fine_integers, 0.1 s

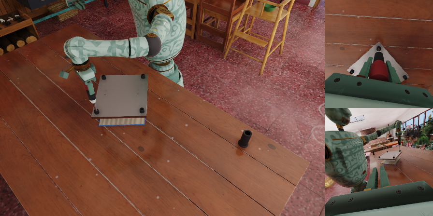R 436 -285 273, -26 96 -5, 97 26 0, 8. L 542 481 254, 1 0 -100, 25 -97 0, 37. Base. Camera 536 1314 972, -25 -62 -74, -92 38 -1
43626,-28499,27314,-10392,-13620,-9955,791,54219,48123,25396,-31162,-3936,-126,3728,0,0,0

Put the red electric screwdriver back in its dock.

43681,-28462,27296,-10397,-13615,-9948,895,54201,48170,25234,-31195,-3964,-58,0,-8,0,1
